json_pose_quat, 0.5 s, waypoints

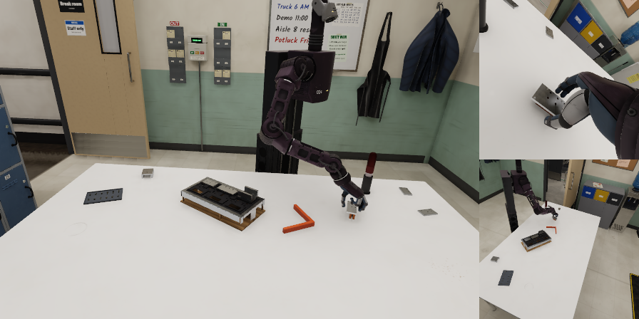R 453 -196 43, 1 1 -100, 89 46 1, 48, tips 13 9 104, 20 69 105, 5 70 105, -8 33 55, -18 33 50. Base. Camera 886 -1187 671, -68 61 -41, 66 75 2
{"arm": {"position": [0.453, -0.196, 0.043], "rotation": [0.004, 0.522, 0.853, 0.005], "gripper": 0.048, "thumb": [0.013, 0.009, 0.104], "index": [0.020, 0.069, 0.105], "middle": [0.005, 0.070, 0.105], "ring": [-0.008, 0.033, 0.055], "little": [-0.018, 0.033, 0.050]}, "base": [0.000, 0.000, 0.000]}

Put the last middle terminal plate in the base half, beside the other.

{"arm": {"position": [0.452, -0.196, 0.042], "gripper": 0.022, "thumb": [0.014, 0.029, 0.101], "index": [0.019, 0.060, 0.104], "middle": [0.005, 0.060, 0.104], "ring": [-0.008, 0.033, 0.053], "little": [-0.018, 0.033, 0.048]}}
